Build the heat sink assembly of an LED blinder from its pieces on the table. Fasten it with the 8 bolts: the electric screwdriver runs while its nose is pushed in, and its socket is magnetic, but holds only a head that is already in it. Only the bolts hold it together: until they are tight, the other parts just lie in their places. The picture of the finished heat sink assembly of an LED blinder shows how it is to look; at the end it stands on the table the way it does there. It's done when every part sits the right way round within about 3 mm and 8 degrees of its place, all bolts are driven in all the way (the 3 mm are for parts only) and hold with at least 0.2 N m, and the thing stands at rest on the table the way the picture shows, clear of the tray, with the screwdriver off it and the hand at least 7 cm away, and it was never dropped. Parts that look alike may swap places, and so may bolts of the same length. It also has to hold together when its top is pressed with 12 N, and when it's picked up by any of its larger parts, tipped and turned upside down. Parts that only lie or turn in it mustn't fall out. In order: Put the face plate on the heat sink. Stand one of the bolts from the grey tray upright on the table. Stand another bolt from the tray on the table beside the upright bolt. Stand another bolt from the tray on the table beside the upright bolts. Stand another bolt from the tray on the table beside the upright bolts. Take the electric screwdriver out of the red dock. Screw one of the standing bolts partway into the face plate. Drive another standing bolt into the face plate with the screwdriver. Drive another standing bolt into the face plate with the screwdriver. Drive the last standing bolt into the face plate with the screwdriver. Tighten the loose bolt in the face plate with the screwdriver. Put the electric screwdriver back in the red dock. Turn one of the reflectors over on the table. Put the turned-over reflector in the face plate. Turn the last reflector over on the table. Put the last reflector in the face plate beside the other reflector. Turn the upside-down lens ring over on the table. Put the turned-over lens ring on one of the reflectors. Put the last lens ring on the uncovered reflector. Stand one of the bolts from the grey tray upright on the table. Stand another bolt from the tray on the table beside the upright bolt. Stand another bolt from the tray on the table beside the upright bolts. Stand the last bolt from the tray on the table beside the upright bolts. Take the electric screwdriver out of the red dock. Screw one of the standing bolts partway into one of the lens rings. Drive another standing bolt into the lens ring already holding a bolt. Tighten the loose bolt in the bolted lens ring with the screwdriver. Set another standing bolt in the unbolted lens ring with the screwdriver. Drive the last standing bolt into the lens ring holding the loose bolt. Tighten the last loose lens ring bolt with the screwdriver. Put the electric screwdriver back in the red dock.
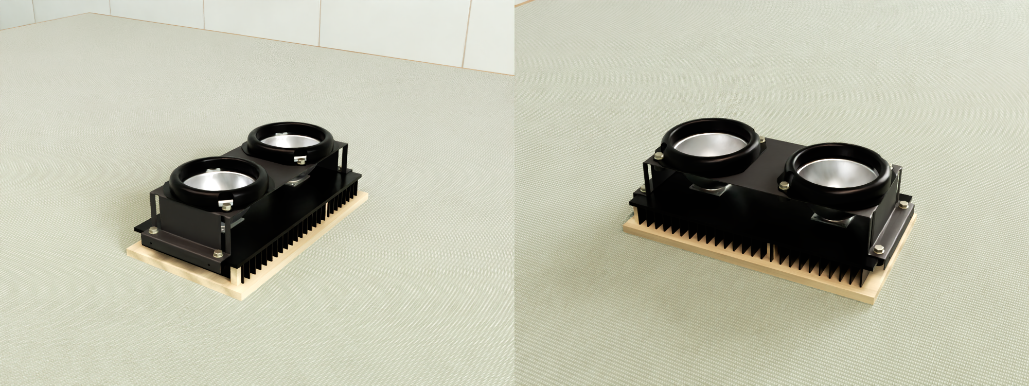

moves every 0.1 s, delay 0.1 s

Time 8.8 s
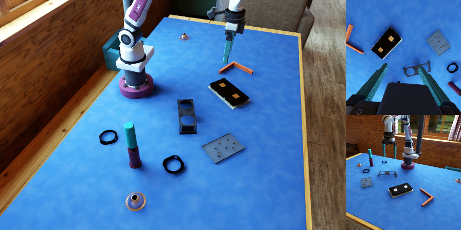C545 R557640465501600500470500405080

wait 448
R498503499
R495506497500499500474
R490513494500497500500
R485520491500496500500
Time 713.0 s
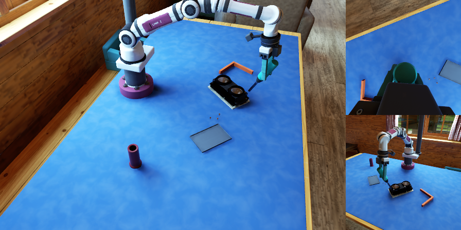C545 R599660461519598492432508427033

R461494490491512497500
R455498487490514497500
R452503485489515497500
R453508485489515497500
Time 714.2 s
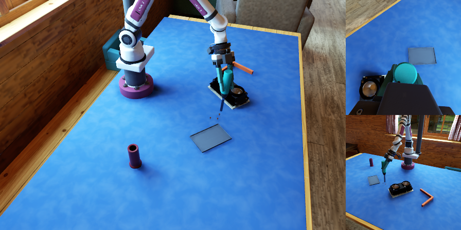C545 R560670449519586452408499462033

R500502500
hold
hold
hold
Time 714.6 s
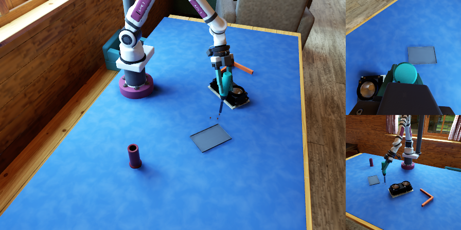C545 R560671448519586452408499462033

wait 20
R499501501
R499504501
R499506502
R500506502
hold
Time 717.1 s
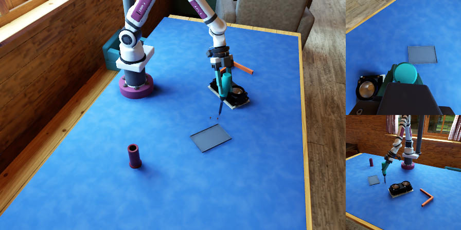C545 R559673449519586452408499462033

hold
hold
hold
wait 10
R500501501
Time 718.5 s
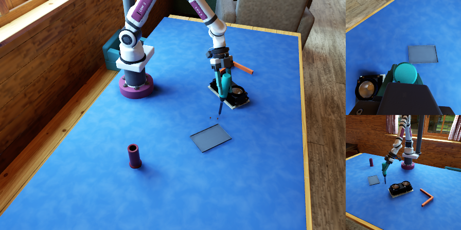C545 R559674449519586452408499462033

R500502501
R500502500
hold
hold
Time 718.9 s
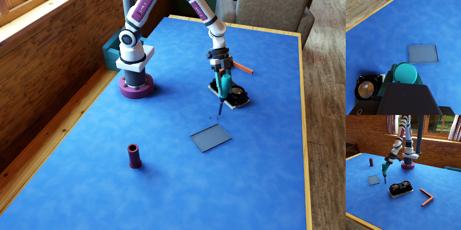C545 R560675449519586452408499461033

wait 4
R499500501
hold
R500500500
hold
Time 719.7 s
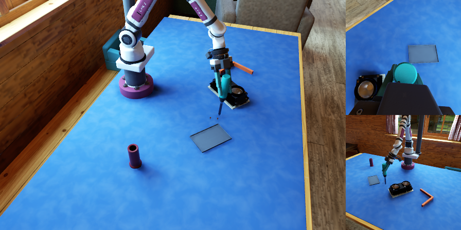C545 R559675449519586452408499461033

R500499500
hold
hold
hold
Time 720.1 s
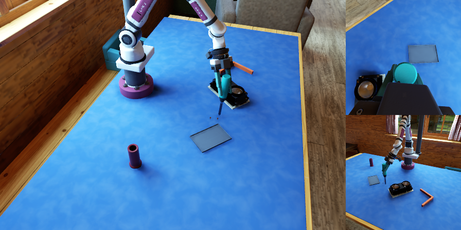C545 R559675449519586452408499462033

hold
hold
hold
hold
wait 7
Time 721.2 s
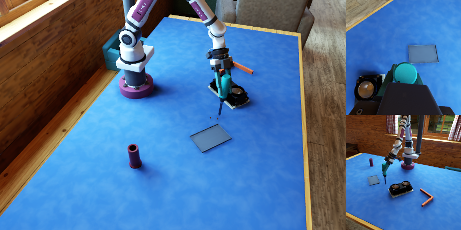C545 R559675449519586452408499462033

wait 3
R499495501
R499490501
R500486502500501500500
R502484504500504500500
